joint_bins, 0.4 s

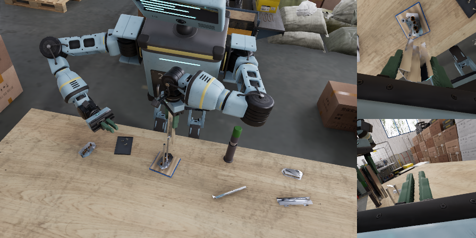R joints 92 78 -122 123 -122 -47 3, 388 -215 221, 56 81 18, 83 -54 -13, 10. L joints 112 15 -86 122 94 -94 57, 310 9 251, -1 2 -100, -77 -63 -1, 54. Torso joints 453. Base. Camera 1119 129 1007, -73 -8 -67, -18 98 8

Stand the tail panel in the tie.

128 128 128 128 128 128 128 24 110 129 109 128 101 139 127 104 128 128 128 128
